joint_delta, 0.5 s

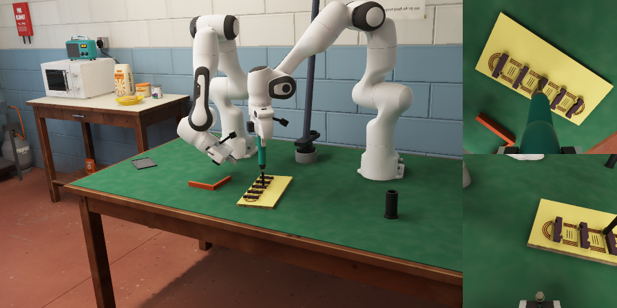R joints 16 12 -5 157 76 59 4, 336 -178 79, -26 78 -56, 91 39 12, 2. L joints 19 2 26 137 -1 41 1, 410 5 208, 0 -1 -100, 71 70 0, 34. Camera 1935 900 729, -79 -54 -30, -54 84 -7

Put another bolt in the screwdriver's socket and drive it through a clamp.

R585567565444672533565498 L501505500499495497504467
